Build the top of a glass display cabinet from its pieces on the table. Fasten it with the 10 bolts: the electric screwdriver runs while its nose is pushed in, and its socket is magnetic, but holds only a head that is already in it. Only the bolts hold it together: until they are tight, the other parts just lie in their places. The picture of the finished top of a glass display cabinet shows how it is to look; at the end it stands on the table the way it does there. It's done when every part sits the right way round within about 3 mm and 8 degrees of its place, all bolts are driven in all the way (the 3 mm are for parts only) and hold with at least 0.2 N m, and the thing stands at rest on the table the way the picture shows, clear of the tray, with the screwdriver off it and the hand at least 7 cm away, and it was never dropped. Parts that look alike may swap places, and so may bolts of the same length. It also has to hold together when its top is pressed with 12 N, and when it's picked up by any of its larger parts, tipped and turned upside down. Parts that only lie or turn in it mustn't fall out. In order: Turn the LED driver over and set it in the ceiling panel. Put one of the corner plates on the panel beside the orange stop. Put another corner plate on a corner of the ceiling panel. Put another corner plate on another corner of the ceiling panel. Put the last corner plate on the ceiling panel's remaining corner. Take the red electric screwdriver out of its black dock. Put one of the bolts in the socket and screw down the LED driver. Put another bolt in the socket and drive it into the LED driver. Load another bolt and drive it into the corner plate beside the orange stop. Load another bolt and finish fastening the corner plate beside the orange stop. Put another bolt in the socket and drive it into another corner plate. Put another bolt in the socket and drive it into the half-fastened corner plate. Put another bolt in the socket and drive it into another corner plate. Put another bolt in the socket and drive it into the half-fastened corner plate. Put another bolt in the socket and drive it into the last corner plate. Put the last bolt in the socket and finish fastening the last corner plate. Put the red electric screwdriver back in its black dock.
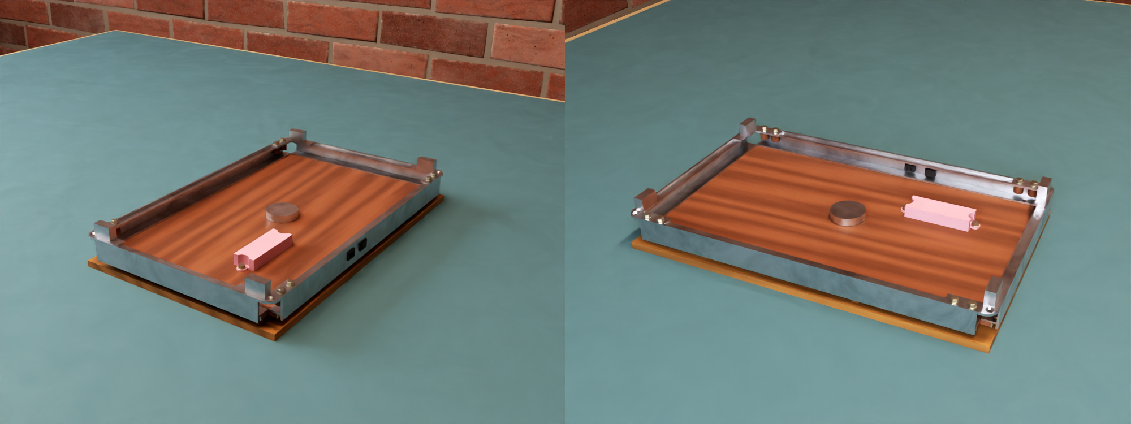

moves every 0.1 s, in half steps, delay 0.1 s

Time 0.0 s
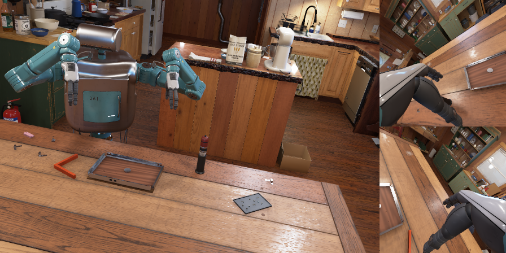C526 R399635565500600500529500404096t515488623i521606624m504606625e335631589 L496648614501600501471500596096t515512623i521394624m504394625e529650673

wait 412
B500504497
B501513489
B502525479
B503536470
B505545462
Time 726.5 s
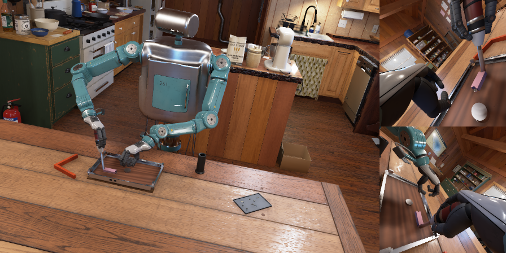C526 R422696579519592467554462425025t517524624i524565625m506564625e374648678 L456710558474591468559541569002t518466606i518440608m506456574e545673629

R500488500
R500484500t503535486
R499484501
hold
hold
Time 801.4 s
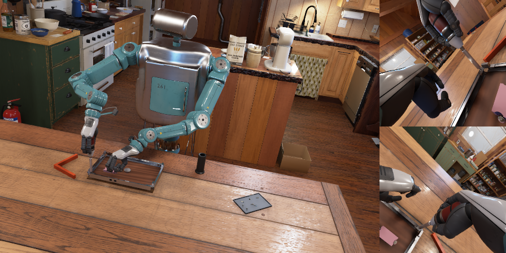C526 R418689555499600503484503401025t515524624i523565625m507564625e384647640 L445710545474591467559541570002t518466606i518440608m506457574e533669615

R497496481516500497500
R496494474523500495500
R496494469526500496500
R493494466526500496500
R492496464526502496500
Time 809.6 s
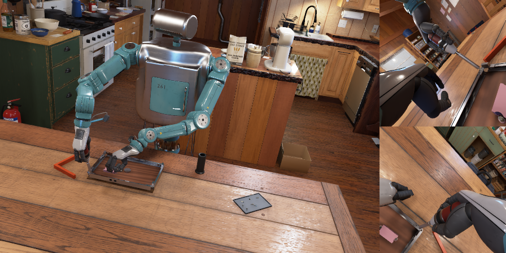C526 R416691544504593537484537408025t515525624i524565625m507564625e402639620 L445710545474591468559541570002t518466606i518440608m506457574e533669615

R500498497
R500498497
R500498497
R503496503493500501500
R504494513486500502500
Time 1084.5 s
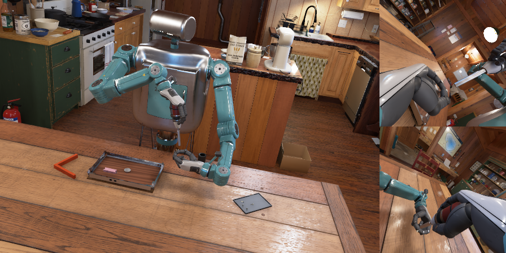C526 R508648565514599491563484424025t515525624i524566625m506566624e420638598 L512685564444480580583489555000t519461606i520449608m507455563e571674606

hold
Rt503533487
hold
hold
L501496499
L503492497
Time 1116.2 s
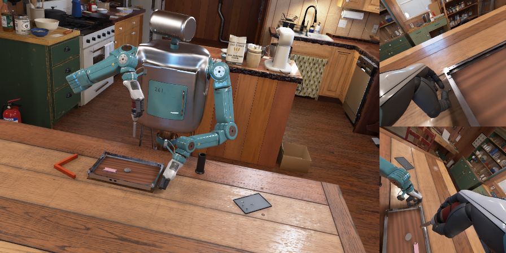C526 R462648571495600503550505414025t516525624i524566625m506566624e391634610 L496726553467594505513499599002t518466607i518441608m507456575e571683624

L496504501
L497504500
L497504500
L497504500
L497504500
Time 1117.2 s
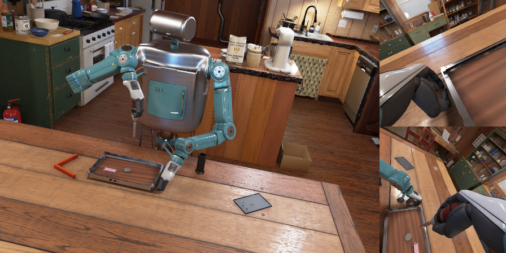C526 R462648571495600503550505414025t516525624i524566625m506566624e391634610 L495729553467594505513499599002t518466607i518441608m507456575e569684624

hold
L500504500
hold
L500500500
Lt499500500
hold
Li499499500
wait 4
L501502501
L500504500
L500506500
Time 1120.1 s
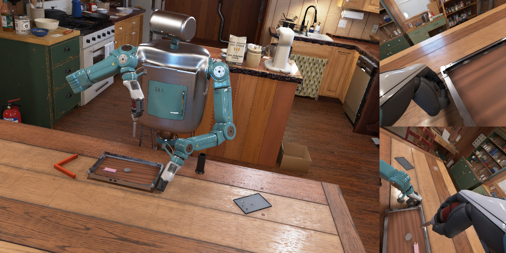C526 R462648571495600503550505414025t516525624i524566625m506566624e391634610 L495729553468594506514499599000t518461606i520448608m507456575e569684623

Lt500496498i500505497m500500497
Lt501495498m500500497
Lm500500497
L503500500m500500497
L506494500m500500497
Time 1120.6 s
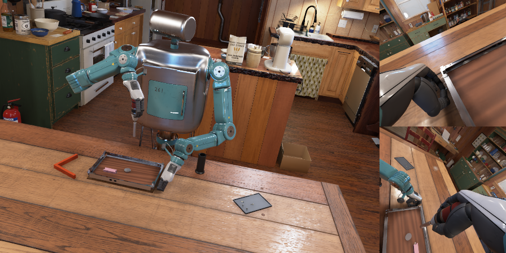C526 R462648571495600503550505414025t516525624i524566625m506566624e391634610 L495729553468594506514499599000t518461606i519448607m507456569e569684623

L508486500i501505497m500500497
L510478502m500500497
L513476502m500500497
L511480501t500495498m500500497
L506488500m500500497
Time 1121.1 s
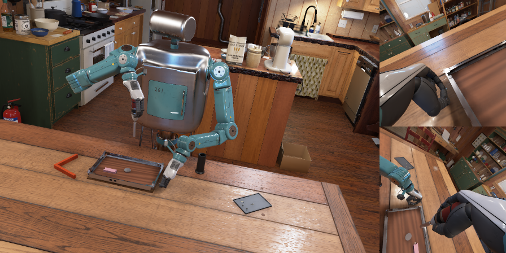C526 R462648571495600503550505414025t516525624i524566625m506566624e391634610 L498725553468594506514499599000t518461606i519448607m507456565e572683623

Lm500499498
hold
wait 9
Rt504533487
hold
hold
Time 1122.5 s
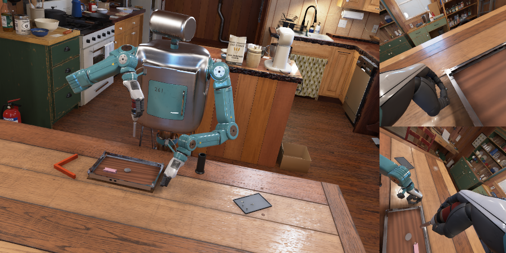C526 R462648571495600503550505414025t516525624i524566625m506566624e391634610 L498724553468594506514499599000t518461606i519448608m507455563e572683623

Rt503533487
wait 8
Rt502533487
hold
hold
hold
hold
hold
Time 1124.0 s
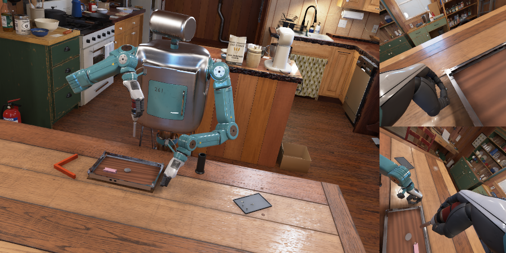C526 R462648571495600503550505414025t516525624i524566625m506566624e391634610 L498724553468594506514499599000t518461606i519448608m507455563e572683623

hold
hold
hold
hold
Lt500496498
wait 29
Rt502533487
hold
hold
hold
hold
hold
hold
hold
hold
hold
hold
hold
hold
hold
hold
hold
hold
hold
hold
hold
hold
hold
hold
hold
hold
hold
hold
hold
Li501506496
Lt499496498
hold
hold
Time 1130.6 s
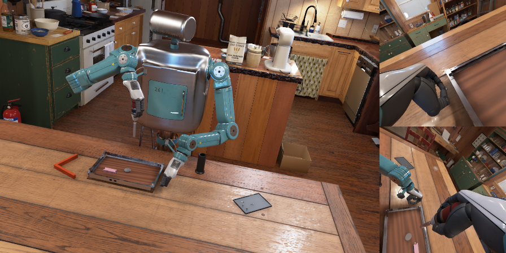C526 R462648571495600503550505414025t516525624i524566625m506566624e391634610 L498724553468594506514499599000t518461606i519448608m507455563e572683623

Lt500496498
hold
hold
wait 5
R514496498499498499500 L503488500503500503500
R540494496496496496500 L507466502507504510500
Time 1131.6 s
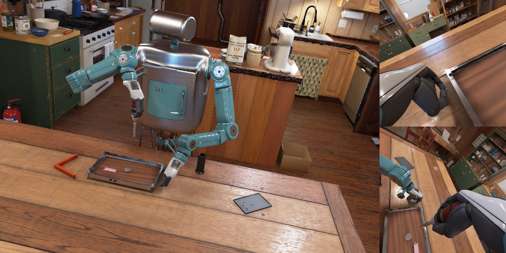C526 R462648571495600503550505414025t516525624i524566625m506566624e391634610 L498724553468594506514499599000t517461606i519448608m507455563e572683623

R567490493496492493500 L512448505514510522500
R581488491495490491500 L519444507525518534500
R588488490493490490500 L525444510533524546500e549472483
R590490492492490488500 L529446511540528556500e535480488
R591490493492490488500 L529446514544532560500
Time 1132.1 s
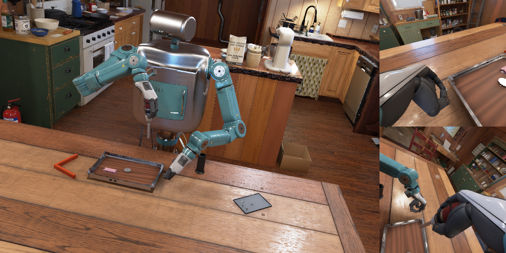C526 R479646569502600499556498417025t515525624i524566625m506566624e402634603 L501712555449582526527487595000t517461606i519448608m507455563e582678620

R592490492492490488500 L528446513545532565500
R587492489493490490500 L526446511545532565500
R574498490495492491500 L522448512544530563500
R557508489496494493500 L518452514540528559500
R540520488496496496500 L516458515537526553500
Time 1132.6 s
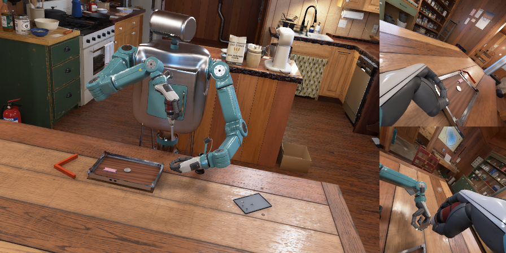C526 R504645566512599494563488423025t515525624i524566625m506566624e420636597 L508694561431521569565479573000t517461606i519449608m507455563e579675612

R523522490497498497500 L513464515533524546500
R510512496 L514470512526520538500
L509478510518514526500i501505497
L504490504509508513500
hold
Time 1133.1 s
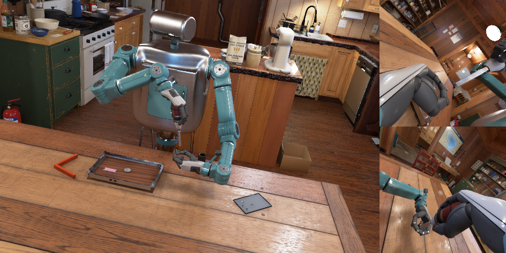C526 R509648565513599493563486424025t515525624i524566625m506566624e422637598 L512685564442482580582489556000t517461606i519449608m507455563e571675607

hold
hold
hold
hold
hold
Rt503533487
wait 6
Lt501496498
hold
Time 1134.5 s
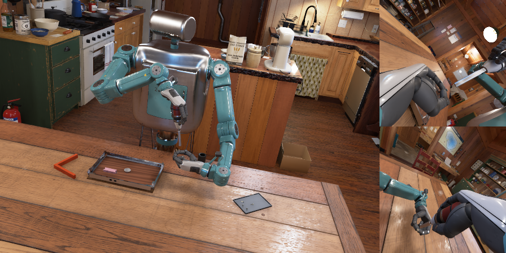C526 R509648565513599493563486424025t516525624i524566625m506566624e422638598 L512685564444481580583489555000t517461606i519449608m507455563e570674606

hold
hold
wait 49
L500494500
L503490500
L503486497
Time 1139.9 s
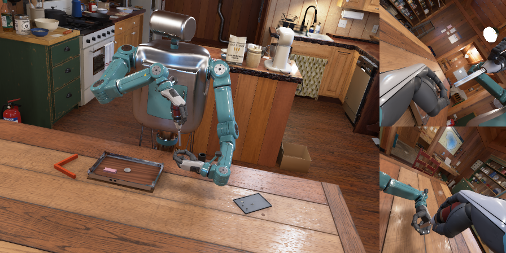C526 R509648565513599493563486424025t516525624i524566625m506566624e422638598 L512684564444481581583489555000t517461606i519449608m507455563e571675607

L503484497
L502482496
L502486496
L503488497
L501490499
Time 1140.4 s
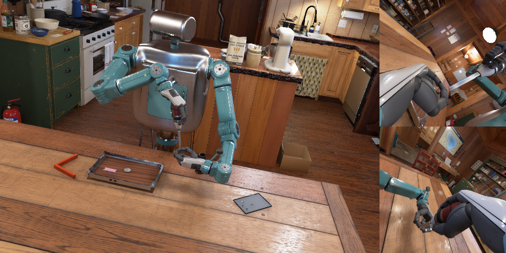C526 R509648565513599493563486424025t516525624i524566625m506566624e422638598 L513680563444481581583489555000t517461606i519449608m507455563e572674607

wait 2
L500498500
L499498501
R500498500
hold
L500498503
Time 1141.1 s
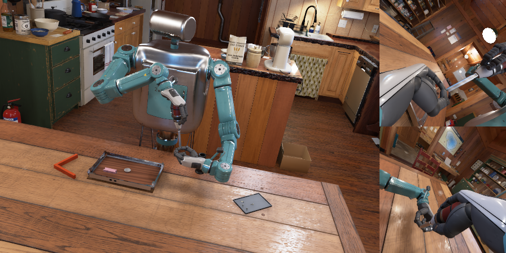C526 R509648565513599493563486424025t516525624i524566625m506566624e422637598 L513679563444481580583489555000t517461606i519449608m507455563e572674607

L498500504
hold
hold
L500498500499506499500
L500498500499514496500
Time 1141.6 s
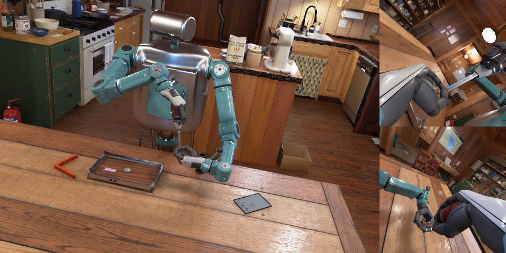C526 R509648565513599493563486424025t516525624i524566625m506566624e422637598 L513679564444481581583489555000t517461606i519449608m507455563e572675607

L497498500497518494500
L497500500497518494500
L499498501497514497500t501495497
hold
L500500500
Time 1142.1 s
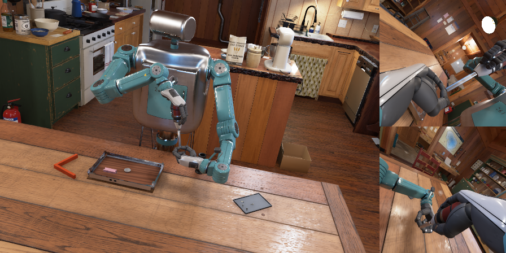C526 R509648565513599493563486424025t516525624i524566625m506566624e422637598 L513679564455484588589487543000t517461606i519449607m507455563e569670600

hold
hold
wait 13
L500500500496490498500
L503498500489478497500
L503498500488492495500
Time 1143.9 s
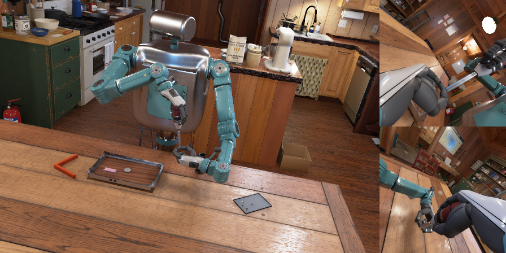C526 R508648565513599493563486424025t515525624i524566625m506566624e422637598 L513679564451487586587487548000t517461606i519449607m507455563e570671601

L500498500492518494500
L496500498500532494500
L497502497504530496500
L500500500501510499500
L501500501496486501500
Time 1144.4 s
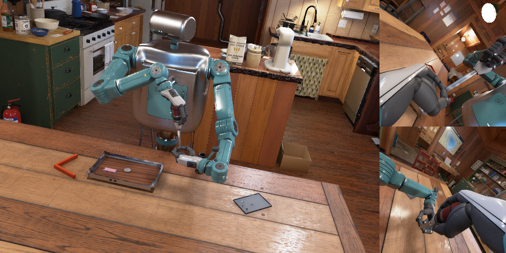C526 R508648564513599492563486424025t516525624i524566625m506566624e422637598 L513679564463491593592485535000t518461606i519449607m507455563e566666595

L503500503496482501500
L503500500499490501500
hold
hold
hold
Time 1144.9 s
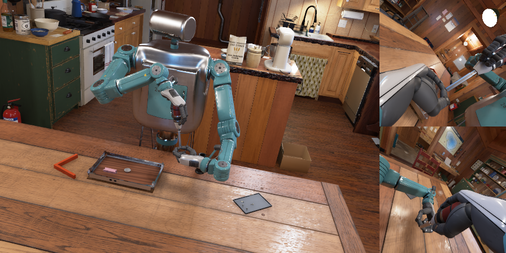C526 R509648565513599493563486424025t515525624i524566625m506566624e422638598 L513679564456492589589487543000t518461606i519449607m507455563e570669600

hold
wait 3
Rt504533487
hold
hold
Rt503533487
